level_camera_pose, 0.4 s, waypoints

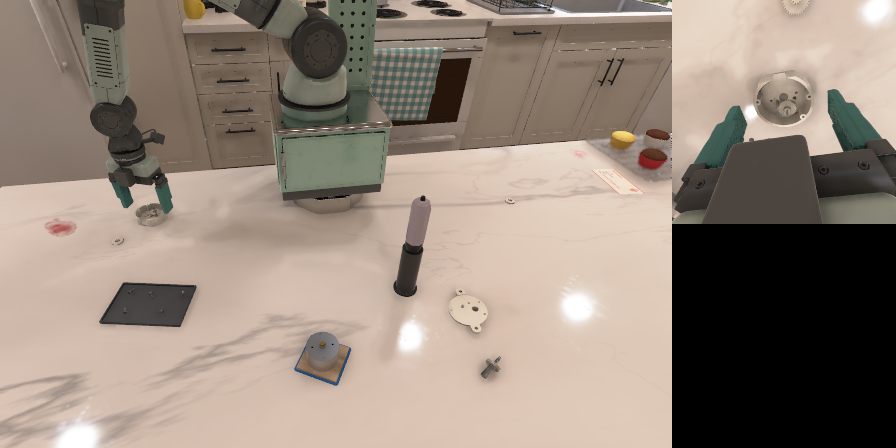R -438 552 738, 0 100 0, -98 0 18, 94. Camera 596, 1 63 77, 100 -2 0
R390638434500600500402500518094

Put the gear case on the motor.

R391645434
